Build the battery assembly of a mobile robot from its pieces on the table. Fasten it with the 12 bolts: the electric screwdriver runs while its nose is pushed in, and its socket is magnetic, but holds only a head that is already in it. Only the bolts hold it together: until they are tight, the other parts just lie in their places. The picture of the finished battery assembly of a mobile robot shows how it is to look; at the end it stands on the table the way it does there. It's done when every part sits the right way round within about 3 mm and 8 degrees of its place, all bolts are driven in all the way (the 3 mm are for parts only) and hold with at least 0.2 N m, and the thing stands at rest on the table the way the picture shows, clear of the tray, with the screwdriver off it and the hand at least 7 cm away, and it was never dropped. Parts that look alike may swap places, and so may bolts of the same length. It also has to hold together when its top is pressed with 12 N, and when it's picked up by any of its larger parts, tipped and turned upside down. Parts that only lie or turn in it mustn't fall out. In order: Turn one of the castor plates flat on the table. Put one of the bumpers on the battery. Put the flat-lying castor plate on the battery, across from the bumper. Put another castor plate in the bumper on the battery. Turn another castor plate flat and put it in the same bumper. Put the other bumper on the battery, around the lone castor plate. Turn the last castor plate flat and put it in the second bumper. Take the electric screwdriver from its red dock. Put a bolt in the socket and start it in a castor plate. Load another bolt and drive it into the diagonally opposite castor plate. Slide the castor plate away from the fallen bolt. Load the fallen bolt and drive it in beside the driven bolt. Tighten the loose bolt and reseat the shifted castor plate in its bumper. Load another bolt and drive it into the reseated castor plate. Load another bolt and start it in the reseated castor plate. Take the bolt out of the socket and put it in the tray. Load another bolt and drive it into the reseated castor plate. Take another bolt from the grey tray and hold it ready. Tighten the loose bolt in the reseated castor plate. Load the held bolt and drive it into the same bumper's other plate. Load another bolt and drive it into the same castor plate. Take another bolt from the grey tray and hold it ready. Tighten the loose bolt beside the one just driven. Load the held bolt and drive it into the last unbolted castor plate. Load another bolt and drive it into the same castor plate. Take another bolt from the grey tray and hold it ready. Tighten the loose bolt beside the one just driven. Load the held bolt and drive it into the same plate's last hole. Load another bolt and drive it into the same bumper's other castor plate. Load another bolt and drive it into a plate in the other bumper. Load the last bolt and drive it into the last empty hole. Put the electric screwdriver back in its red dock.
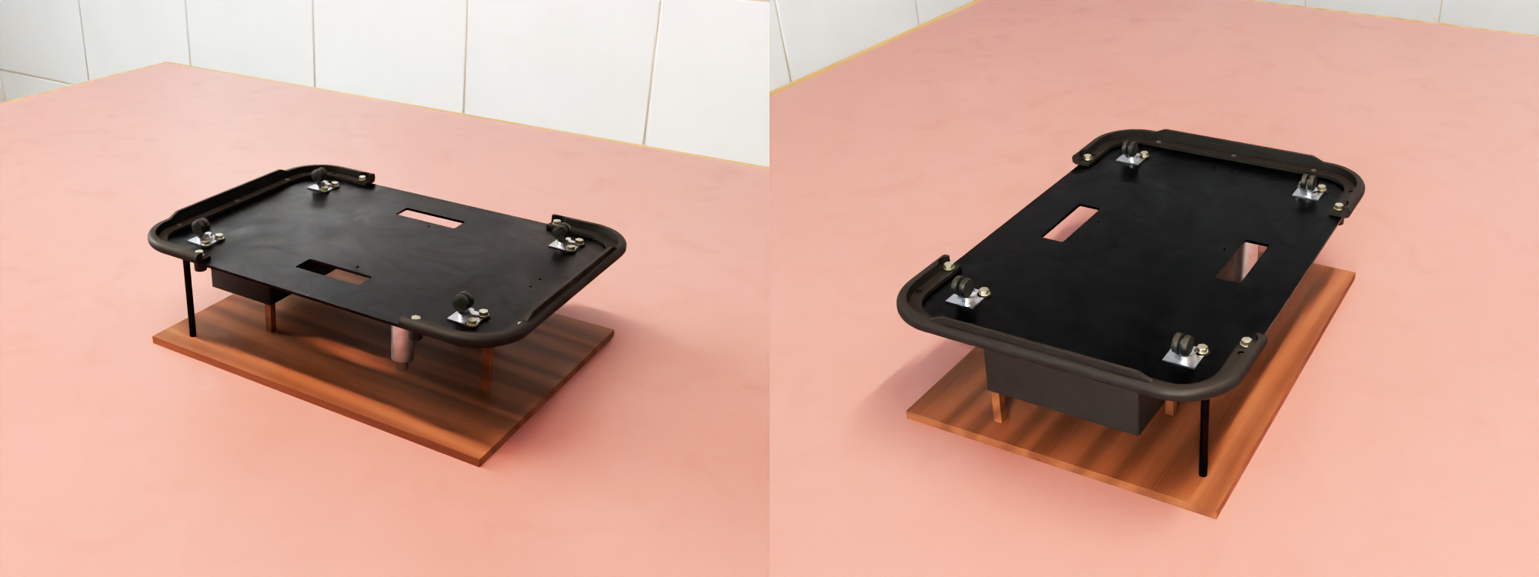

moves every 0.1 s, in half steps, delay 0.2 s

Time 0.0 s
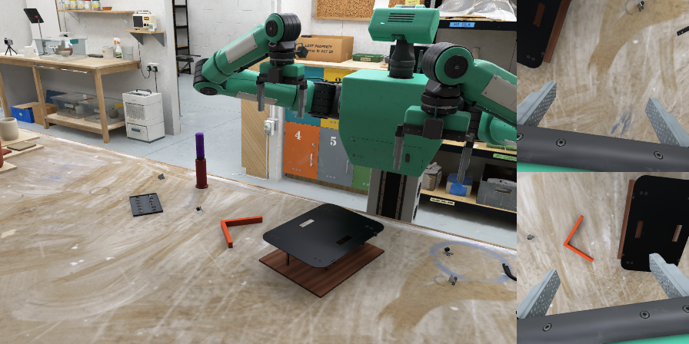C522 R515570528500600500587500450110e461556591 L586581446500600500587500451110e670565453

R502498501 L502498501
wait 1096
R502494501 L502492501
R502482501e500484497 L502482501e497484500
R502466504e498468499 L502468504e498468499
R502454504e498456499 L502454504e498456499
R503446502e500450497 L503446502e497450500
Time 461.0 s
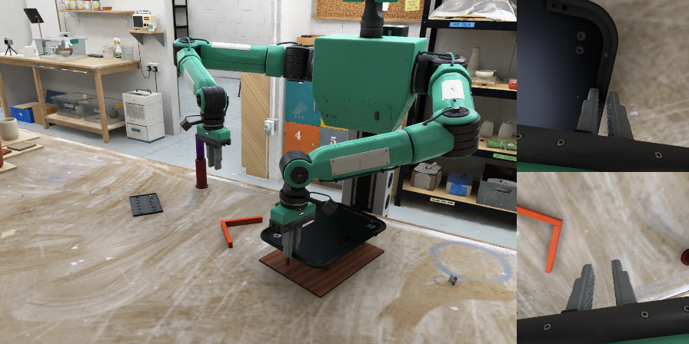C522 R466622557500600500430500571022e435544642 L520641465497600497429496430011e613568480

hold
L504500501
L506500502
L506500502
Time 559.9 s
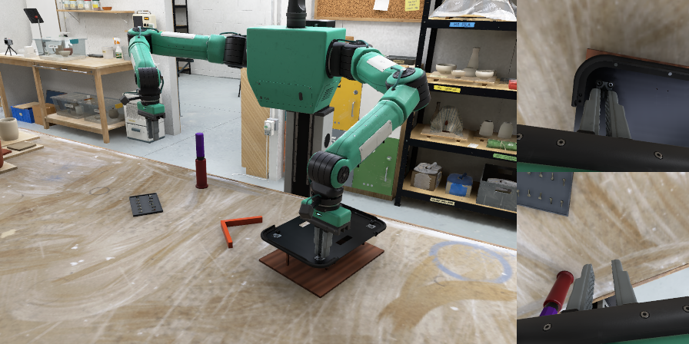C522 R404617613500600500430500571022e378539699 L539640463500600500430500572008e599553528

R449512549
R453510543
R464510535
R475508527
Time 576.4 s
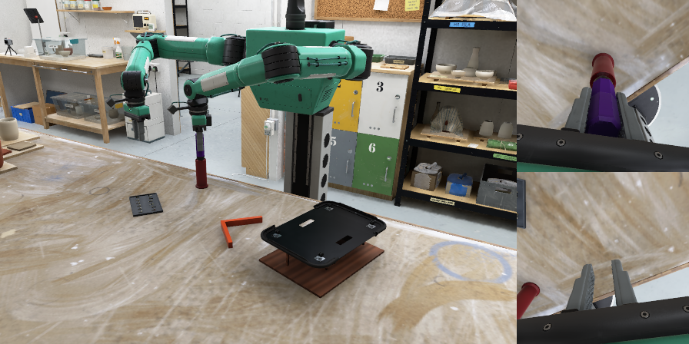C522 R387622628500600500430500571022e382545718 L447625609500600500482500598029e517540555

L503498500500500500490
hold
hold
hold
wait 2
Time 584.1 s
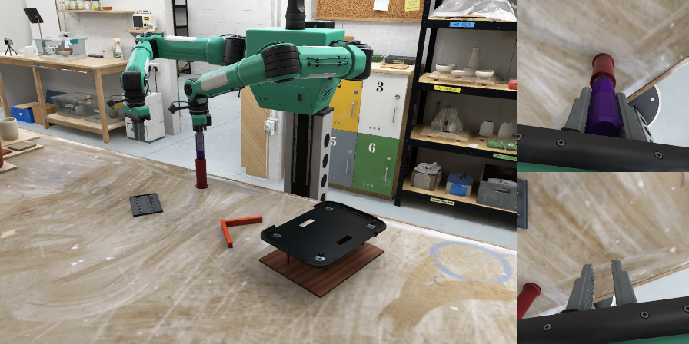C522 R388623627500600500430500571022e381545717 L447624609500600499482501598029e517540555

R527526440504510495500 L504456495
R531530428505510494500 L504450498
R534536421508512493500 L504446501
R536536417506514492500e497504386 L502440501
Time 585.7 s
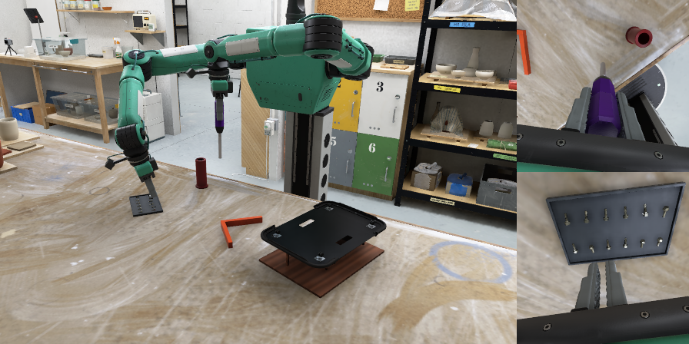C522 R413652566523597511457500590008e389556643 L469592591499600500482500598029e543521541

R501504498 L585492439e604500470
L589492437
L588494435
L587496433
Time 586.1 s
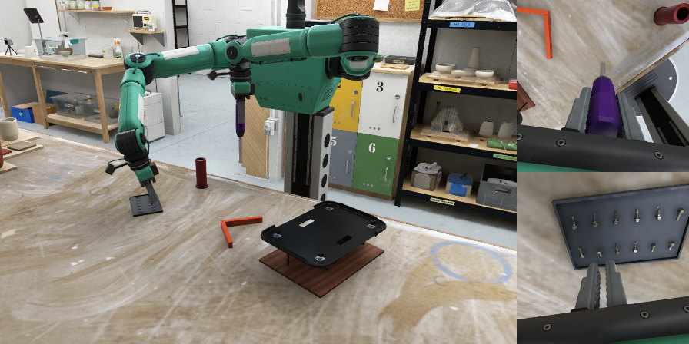C522 R414655564524596511457500590008e390558641 L488590577499600500482500598028e565521533

L588496435e611510495
L586492437
L582488436
L582488433
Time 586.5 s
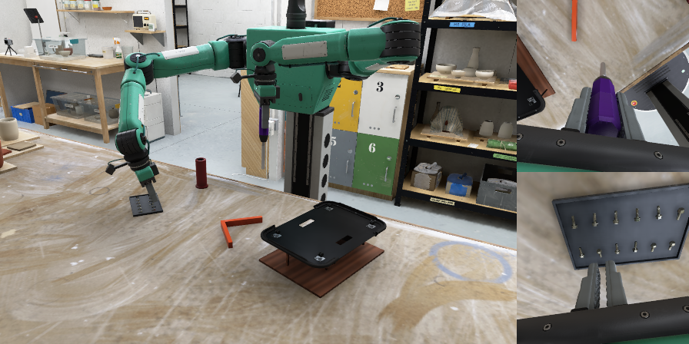C522 R414655564524597511457500590008e390558641 L507590563499600500482500598028e590523530

L583488432e602514521
L584490433
L586492434
L584490433
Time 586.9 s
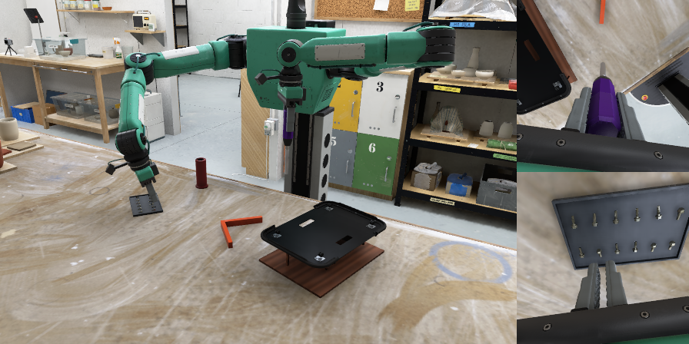C522 R414655564524597511457500590008e390558641 L525588548500600500482500598028e614526533

L578488435e573516532
R500498503 L567488443
L552492454
L538496466
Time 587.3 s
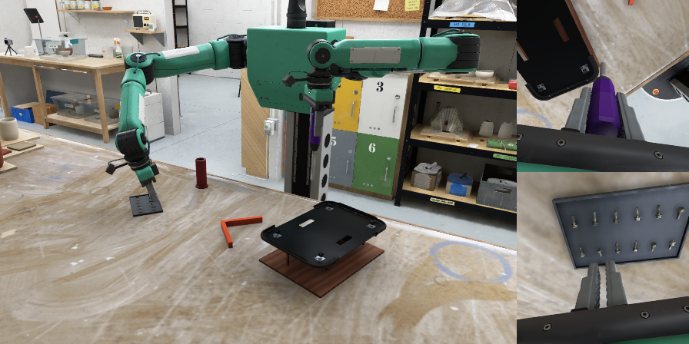C522 R414655564524597511457500590008e390558641 L542587534499600500482500598028e634531541

L524496478
L514494488
hold
hold
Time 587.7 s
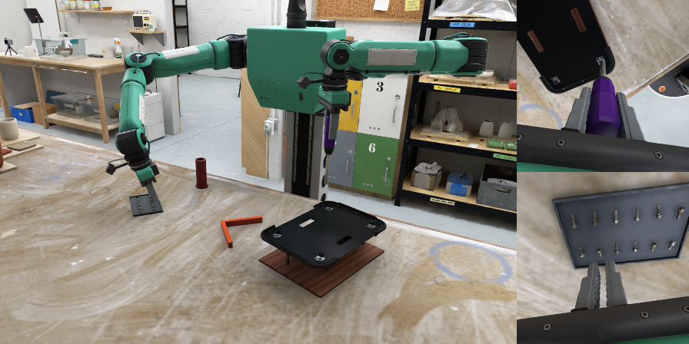C522 R414655564524597511457500590008e390558641 L550586527500600500482500598029e641533545

hold
hold
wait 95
R503502502
R503506502
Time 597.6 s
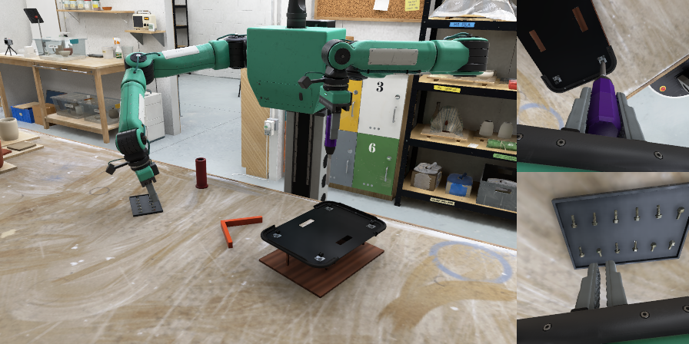C522 R414655564524597511457500590008e390558641 L550586526500600500482500598028e642534545

R503510502
R503514502
R505516504
R506516502
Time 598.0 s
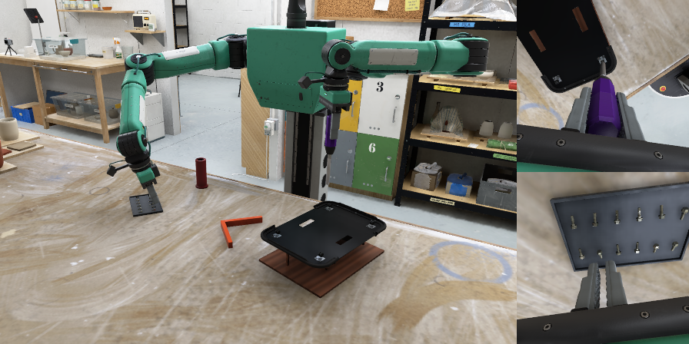C522 R415657564524597511457500590008e391559640 L550586526500600500482500598028e642534545

R503512502
R500508503
hold
R502502501
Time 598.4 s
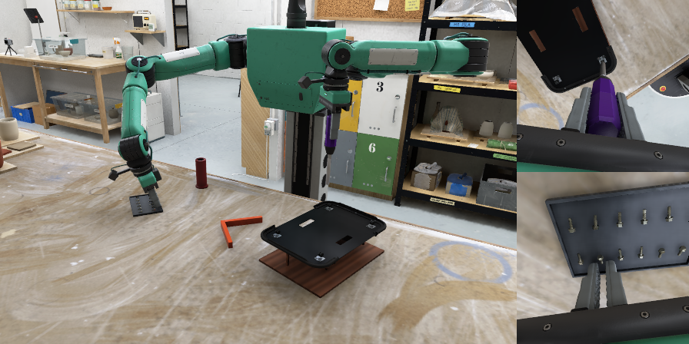C522 R415660565524597511457500590008e391561640 L550586526500600500482500598028e642534545

hold
R500500503
R500500503500498500497
hold
R500500503500500500497
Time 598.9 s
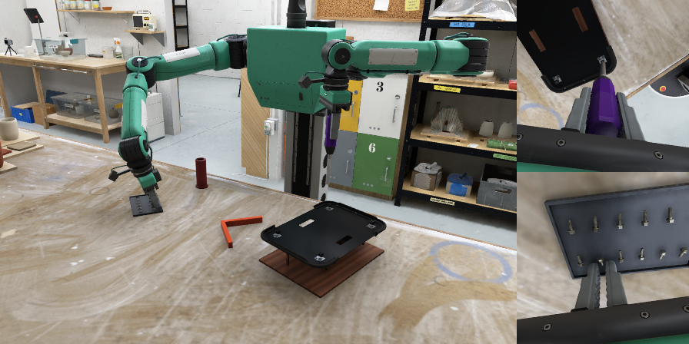C522 R415661565523597511457500590008e392562639 L550586526500600500482500598028e642534545

hold
hold
R499500502500500500506
hold
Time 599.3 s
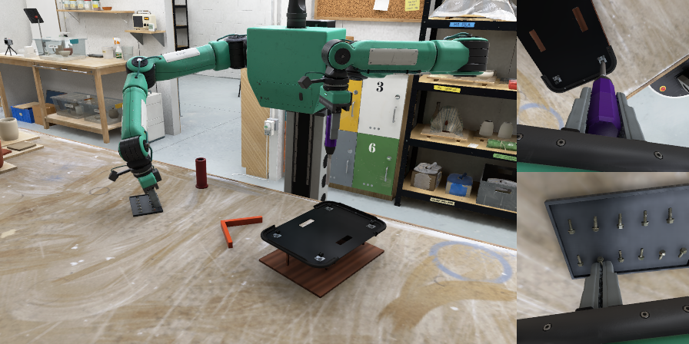C522 R415661565523597511456500590001e392562639 L550586526500600500482500598028e642534545

hold
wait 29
R502496501
R502492501
R502484501
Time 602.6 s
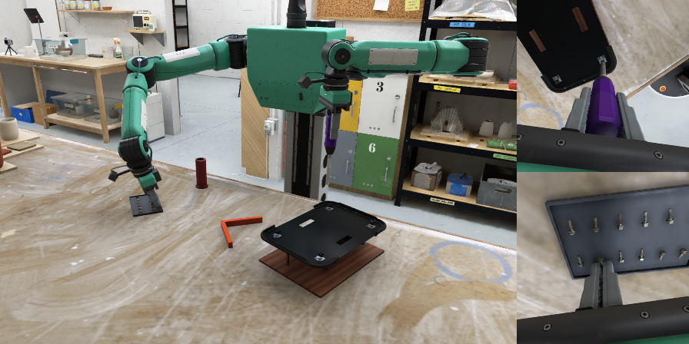C522 R415661565523597511456500590002e392562639 L550586526500600500482500598028e642534545

R502472501499498502500
R506462499498494503500
R511456498495488506500
R515446494491478508500
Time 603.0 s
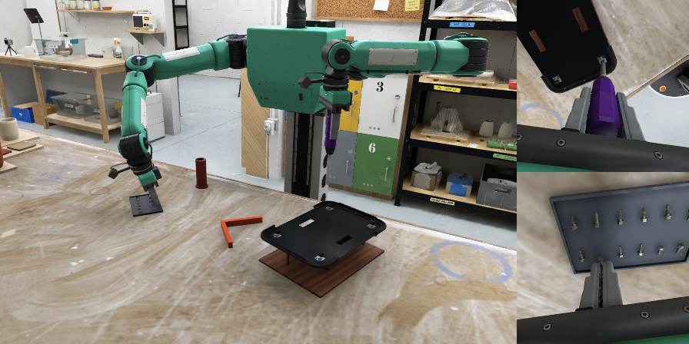C522 R416657564523597511456500590002e391560640 L550586526500600500482500598028e642534545

R518440489489468512500
R524434481485460516500
R532434477483454520500
R539436474479448519500
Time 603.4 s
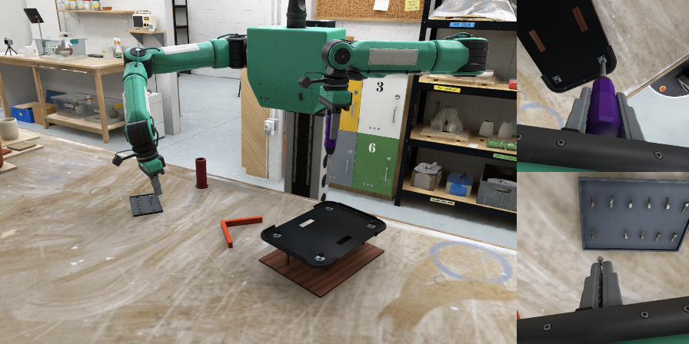C522 R419646562515599508442502581002e390552640 L550586526500600500482500598028e642534545

R543442469476446519500
R548454466473446517500 L500496503
R555464463472446514500
R563474459471446509500
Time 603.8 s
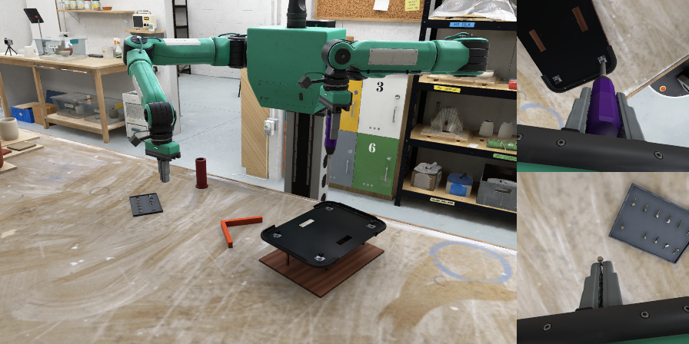C522 R427633556499600495416502554002e392542638 L550586526500600500482500598028e642534545

R569480457469446505500
R577488457468446503500e509506484
R577494460467446501500
R581496461468444496500
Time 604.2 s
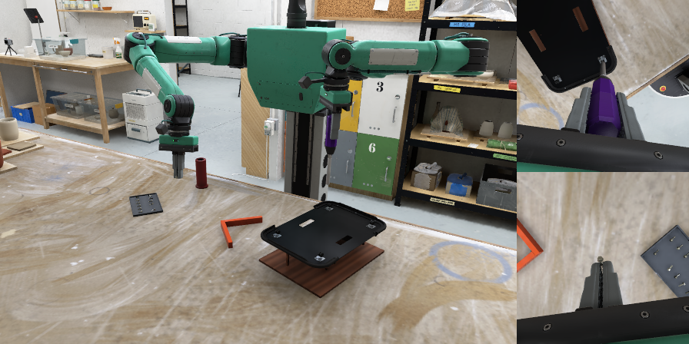C522 R440627547498596473401502515002e394540635 L551586526500600500482500598028e642534545

R583496462469444492500
R580496462468446489500e508530486
R582498463468444486500
R581498465472446484500
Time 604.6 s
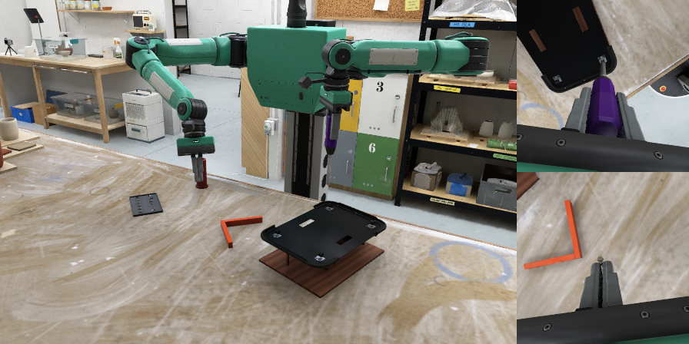C522 R458626538515587453404502473002e396544631 L551586526500600500482500598028e642533545

R577496467476448482500
R575496469477450481500e517592487
R569502471478452479500e524636495 Le496504499
R563508475482454477500
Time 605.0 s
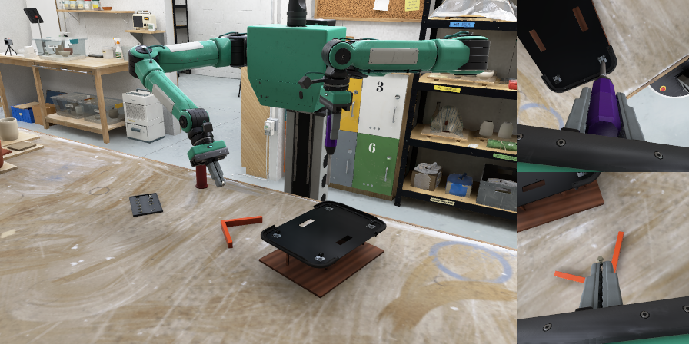C522 R476626529544574449423502436002e399552627 L551586526500600500482500598028e642533545

R563512479483454475500
R558522486484456478500
R548522488487462480500
R537516490492470484500
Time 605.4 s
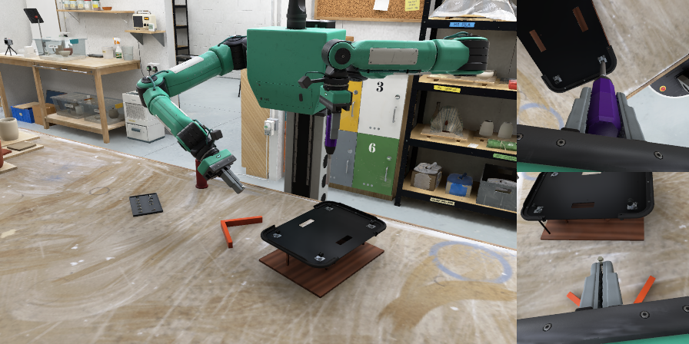C522 R490627523571558461451502413002e407579625 L550586526500600500482500598028e642533545

R521510495496480489500
R510506500495488494500
R503502502
hold
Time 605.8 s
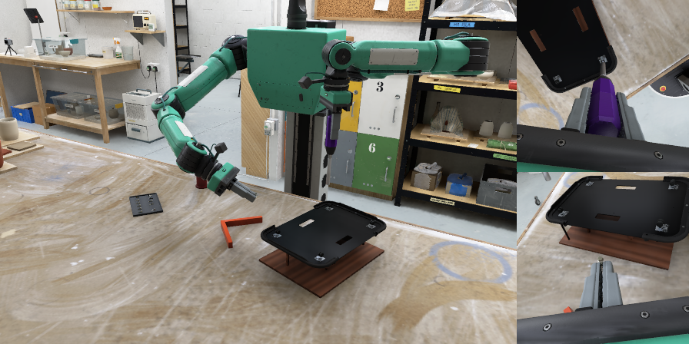C522 R499632521585547476472501404002e419592621 L551586526500600500482500598028e642533545

hold
hold
hold
hold
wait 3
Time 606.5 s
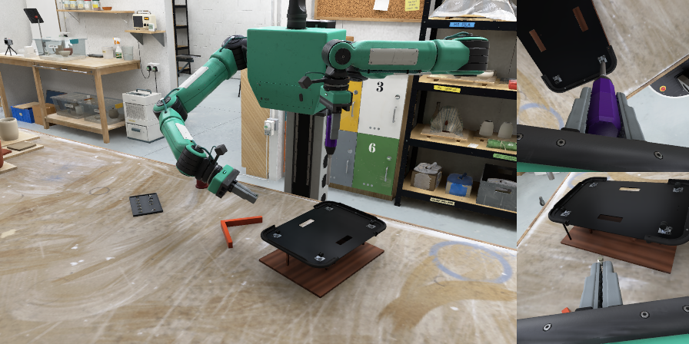C522 R499632520586545477474500403002e420593620 L551586526500600500482500598028e642533545

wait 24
L498496503500498500500
L493496502500494500500
L483496503500486500500
L474496501500476500500
L467496501500464500500
L460496500500454500500
